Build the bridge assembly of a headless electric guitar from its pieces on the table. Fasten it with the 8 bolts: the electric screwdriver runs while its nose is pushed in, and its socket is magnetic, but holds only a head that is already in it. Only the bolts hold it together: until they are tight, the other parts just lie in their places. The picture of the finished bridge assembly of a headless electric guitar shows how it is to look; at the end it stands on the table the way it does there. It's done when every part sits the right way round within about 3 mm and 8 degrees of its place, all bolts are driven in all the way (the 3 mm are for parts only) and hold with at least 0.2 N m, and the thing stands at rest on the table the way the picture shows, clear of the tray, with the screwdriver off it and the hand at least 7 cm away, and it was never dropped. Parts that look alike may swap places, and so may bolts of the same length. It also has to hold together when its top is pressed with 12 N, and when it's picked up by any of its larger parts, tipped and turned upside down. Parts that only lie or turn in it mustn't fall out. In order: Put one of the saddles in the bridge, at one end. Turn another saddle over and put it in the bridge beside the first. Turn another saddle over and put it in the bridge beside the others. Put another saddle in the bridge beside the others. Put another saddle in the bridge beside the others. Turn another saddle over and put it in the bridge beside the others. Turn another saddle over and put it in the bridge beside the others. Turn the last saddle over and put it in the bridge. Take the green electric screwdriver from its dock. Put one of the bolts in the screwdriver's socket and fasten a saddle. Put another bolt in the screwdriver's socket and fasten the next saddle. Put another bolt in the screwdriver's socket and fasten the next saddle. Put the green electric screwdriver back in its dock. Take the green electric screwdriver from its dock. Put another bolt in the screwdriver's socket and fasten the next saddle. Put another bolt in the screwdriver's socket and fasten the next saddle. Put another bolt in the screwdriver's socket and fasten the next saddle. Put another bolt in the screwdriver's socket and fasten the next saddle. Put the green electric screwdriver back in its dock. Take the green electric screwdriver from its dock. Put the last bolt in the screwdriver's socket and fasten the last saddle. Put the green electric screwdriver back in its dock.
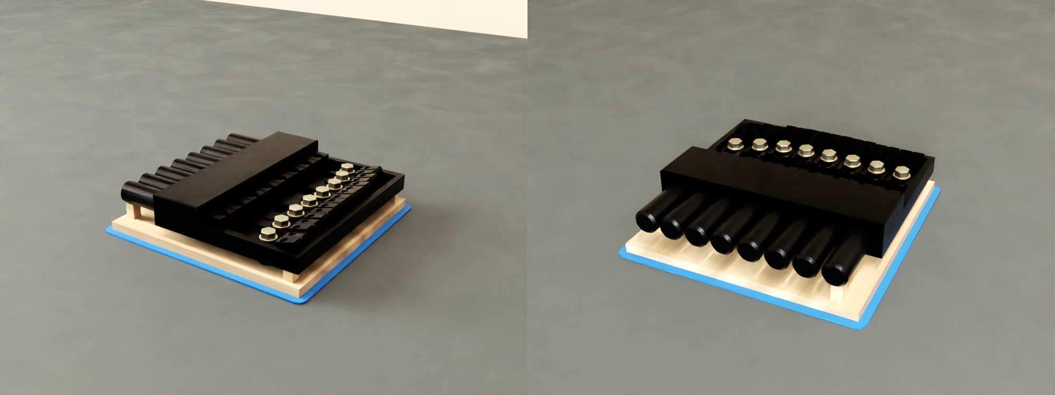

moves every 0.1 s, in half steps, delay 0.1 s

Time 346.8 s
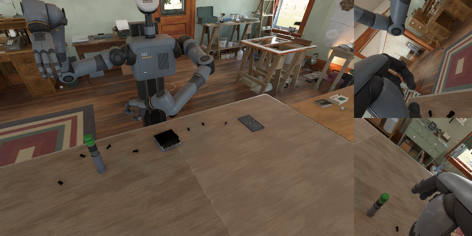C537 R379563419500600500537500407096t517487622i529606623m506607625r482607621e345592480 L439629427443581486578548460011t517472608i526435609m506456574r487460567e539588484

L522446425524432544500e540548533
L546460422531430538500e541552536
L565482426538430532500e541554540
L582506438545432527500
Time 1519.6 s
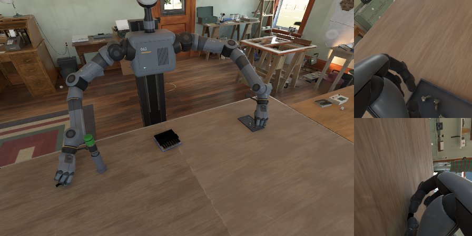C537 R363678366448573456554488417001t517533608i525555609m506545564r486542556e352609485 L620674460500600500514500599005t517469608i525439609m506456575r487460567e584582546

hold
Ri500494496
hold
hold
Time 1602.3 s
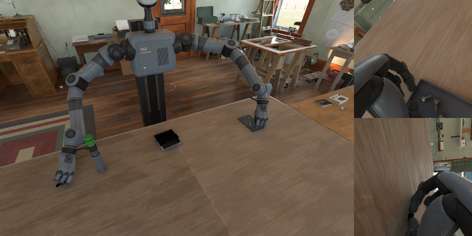C537 R363678366448573456554488417001t517532608i525555609m506545564r486542556e352609485 L620674460500600500514500599005t517469608i525439609m506456575r487460567e584582546

hold
hold
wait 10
Ri500496498
hold
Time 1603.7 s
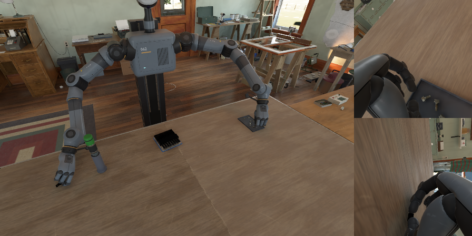C537 R363678366448573456554488417001t517532608i525555609m506545564r486542556e352609485 L620674460500600500514500599005t517469608i525439609m506456575r487460567e584582546

hold
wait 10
Rt501506497
hold
hold
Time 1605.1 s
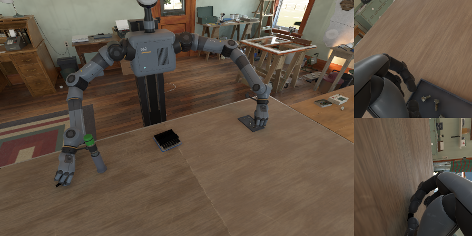C537 R363678366448573456554488417001t517533608i525555609m506545564r486542556e352609485 L620674460500600500514500599005t517469608i525439609m506456575r487460567e584582546

hold
hold
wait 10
Rt502505498
hold
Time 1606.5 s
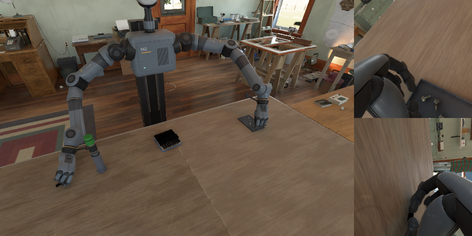C537 R363678366448573456554488417001t517533608i525556609m506545564r486542556e352609485 L620674460500600500514500599005t517469608i525439609m506456575r487460567e584582546

Ri500495497
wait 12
Rt501505498
hold
hold
hold
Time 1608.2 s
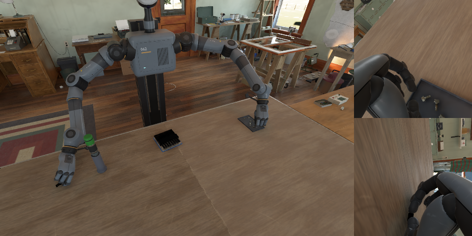C537 R363678366448573456554488417001t517533608i525555609m506545564r486542556e352609485 L620674460500600500514500599005t517469608i525439609m506456575r487460567e584582546

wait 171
Ri500494496
hold
hold
hold
hold
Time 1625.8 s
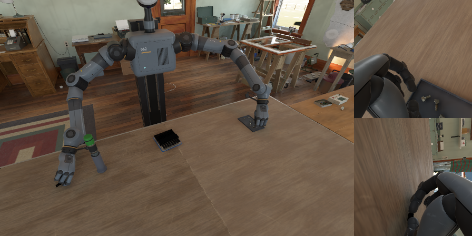C537 R363678366448573456554488417001t517532608i525555609m506545564r486542556e352609485 L620674460500600500514500599005t517469608i525439609m506456575r487460567e584582546

hold
hold
hold
hold
hold
hold
hold
hold
hold
hold
hold
hold
hold
Ri500495497
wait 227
Ri500495498
hold
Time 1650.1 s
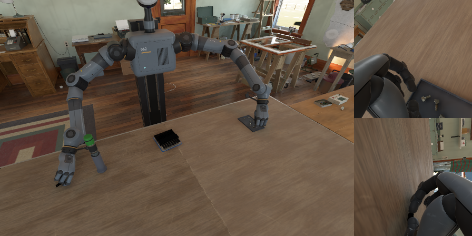C537 R363678366448573456554488417001t517533608i525555609m506545564r486542556e352609485 L620674460500600500514500599005t517469608i525439609m506456575r487460567e584582546

hold
hold
hold
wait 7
R500498500
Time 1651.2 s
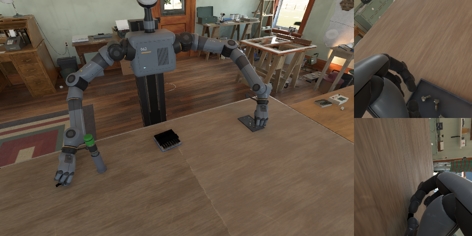C537 R363678366448573456554488417001t517533608i525555609m506545564r486542556e352609485 L620674460500600500514500599005t517469608i525439609m506456575r487460567e584582546

R500494500
R500486500
R500482500
R500476500
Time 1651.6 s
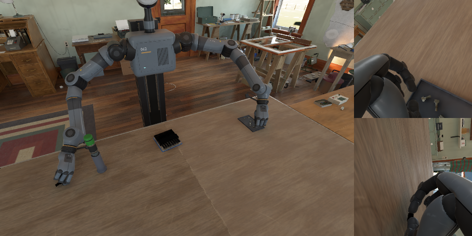C537 R363676366448573456554488417001t517533608i525555610m506545564r486542556e351608485 L619674460500600500514500599005t517469608i525439609m506456575r487460567e584582546

R499470502
R498464510502502496500
R502464525505508493500
R508464545509514491500
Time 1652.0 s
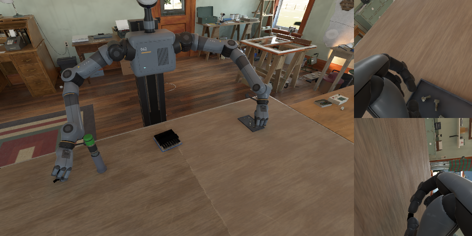C537 R363670368449574457553488416001t517533608i525555610m506545564r486542556e348602485 L619674459500600500514500599005t517469608i525439609m506456575r487460567e584582546

R514466563511522485500
R519472570513528482500
R523476567513528480500
R526480560514528478500e487448510
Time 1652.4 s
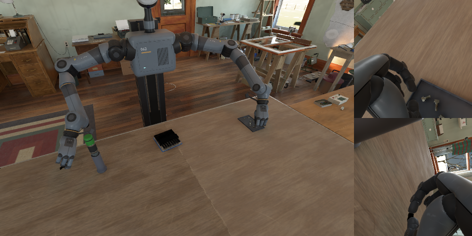C537 R367664381452583471537489408001t517533608i525555610m506545564r486542556e342590489 L619674460500600500514500599005t517469608i525439609m506456575r487460567e584582546

R529484554512528477500
R531488549510530478500
R534494548508530477500
R536496547508528477500e496494509
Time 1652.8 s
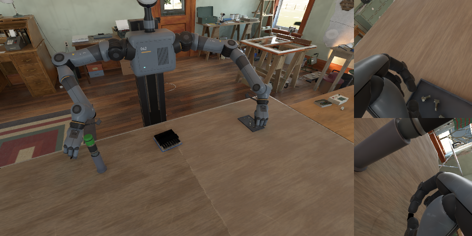C537 R373661393463592487515492401001t517533608i525555610m506545564r486542556e340582492 L619674460499600500514500599005t517469608i525439609m506456575r487460567e584582546

R537498545508528477500
R537498540506528476500
R540498538504528476500
R541498536502528475500
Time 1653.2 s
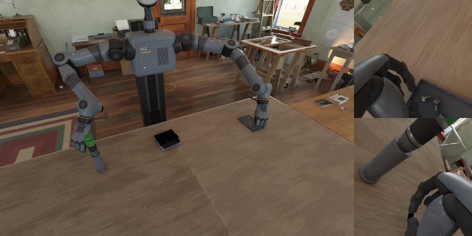C537 R381660402478598497494496400001t517533608i525555610m506545564r486542556e339583495 L620674460500600500514500599005t517469608i525439609m506456575r487460567e584582546

R541496531500528476500e500526515
R542498529500528476500
R546500529500528476500
R549502528498528475500
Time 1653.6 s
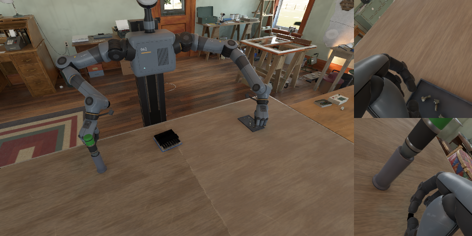C537 R391660409496600500472499404001t517533608i525555610m506545564r486542556e339589498 L619674460500600500514500599005t517469608i525439609m506456575r487460567e584582546

R549504524495528476500
R550502520493528477500e515546511
R552500516493528477500
R554500515493526477500
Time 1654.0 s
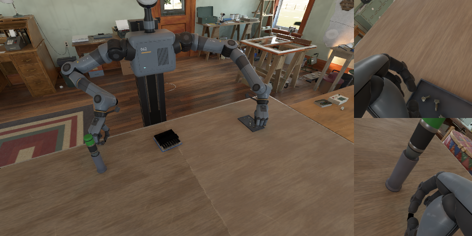C537 R402660414514599495453502412001t517533608i525555610m506545564r486542556e341599502 L620674460500600500514500599005t517469608i525439609m506456575r487460567e584582546

R557500514493526477500
R557498514490528478500i499495497
R556500512487528479500e533556504
R558500508487528479500
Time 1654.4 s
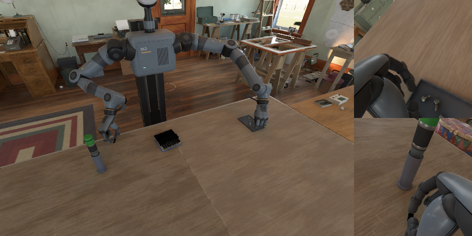C537 R414660417528595484436505423001t517533608i525555610m506545564r486542556e347611504 L619674460500600500514500599005t517469608i525439609m506456575r487460567e584582546

R558502506487528479500
R559508504485528480500
R561512505484528482500
R564514504484528482500e557550499
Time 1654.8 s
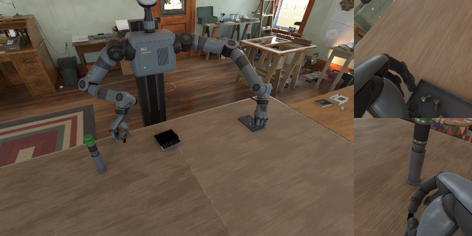C537 R427660417536587467423508437001t517533608i525555610m506545564r486542556e356623504 L619674460500600500514500599005t517469608i525439609m506456575r487460567e584582546

R565514502481528483500
R565516501480526485500
R566520499480526485500
R560524498482524486500e564536493
